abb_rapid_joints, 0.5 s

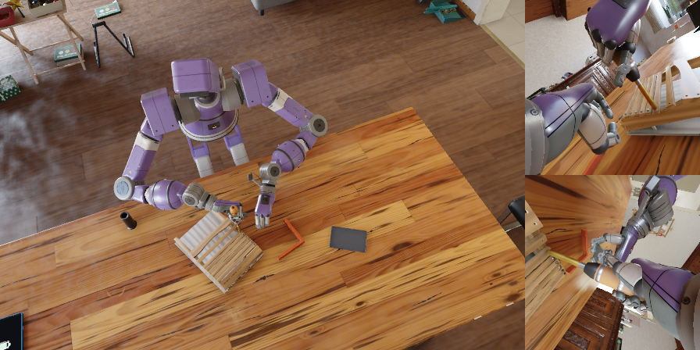R joints 61 46 -50 124 38 -36 -60, 528 -38 963, 92 15 -37, -19 98 -6, 0, tips 66 96 78, 21 32 75, 5 28 62, -11 28 52. L joints 58 45 -60 122 4 -46 51, 499 41 866, 39 -22 -89, -77 45 -45, 2, tips 18 -34 106, 18 -60 108, 7 -43 74, -10 -40 66. Torso joints 419. Base. Camera 1224 -98 2397, -52 12 -84, 34 94 -7
T_ROB_R: MoveAbsJ [61.3,46.1,-49.7,124.3,38.4,-35.8,-59.7], vmax, fine, tool0;
T_ROB_R: g_MoveTo 0.0;
T_ROB_R: Set_thumb [66.2,95.6,78.3];
T_ROB_R: Set_index [21.3,31.6,75.1];
T_ROB_R: Set_middle [5.1,28.4,61.7];
T_ROB_R: Set_ring [-11.3,27.5,52.2];
T_ROB_L: MoveAbsJ [58.3,44.8,-60.3,121.9,4.2,-45.6,51.0], vmax, fine, tool0;
T_ROB_L: g_MoveTo 2.1;
T_ROB_L: Set_thumb [17.7,-34.4,106.2];
T_ROB_L: Set_index [18.1,-59.6,108.2];
T_ROB_L: Set_middle [6.5,-43.3,73.6];
T_ROB_L: Set_ring [-10.0,-40.2,65.9];
Set_torso [418.7];
Set_base [0.0,0.0,0.0];

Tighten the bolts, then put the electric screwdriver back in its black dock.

T_ROB_R: MoveAbsJ [61.6,45.8,-49.8,123.9,38.5,-35.8,-59.8], vmax, fine, tool0;
T_ROB_R: Set_thumb [64.4,95.5,79.9];
T_ROB_R: Set_index [20.9,31.5,69.4];
T_ROB_R: Set_middle [5.7,30.2,59.1];
T_ROB_R: Set_ring [-11.5,29.7,50.2];
T_ROB_L: g_MoveTo 2.0;
T_ROB_L: Set_thumb [17.7,-34.5,106.2];
T_ROB_L: Set_index [18.1,-59.4,108.1];
T_ROB_L: Set_middle [6.5,-43.5,73.8];
T_ROB_L: Set_ring [-10.0,-40.1,65.4];
Set_base [0.0,0.1,0.0];
